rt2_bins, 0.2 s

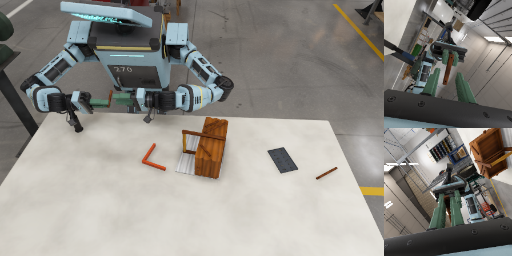R 503 -7 1147, 0 100 0, -35 0 -94, 11. L 481 34 1155, 1 -100 0, 34 0 94, 34. Base. Camera 1283 387 1823, -70 -4 -71, -5 100 0

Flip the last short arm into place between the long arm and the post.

0 128 128 128 128 128 128 235 128 126 128 128 128 128 187 128 128 128
